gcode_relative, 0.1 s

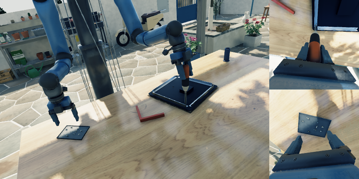R 410 -328 856, -1 0 -100, 31 95 0, 86. L 626 252 965, 30 3 -95, -7 100 1, 39. Base. Camera 1183 -272 1342, -80 35 -49, 47 87 -16

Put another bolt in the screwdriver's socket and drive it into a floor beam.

T1 G91 G1 X-0.7 Y0.7 Z-4.0 A0.0 B0.0 C-1.0 S83.4
T2 G91 G1 X0.7 Y0.1 Z-0.8 A0.0 B0.0 C0.0 S29.4
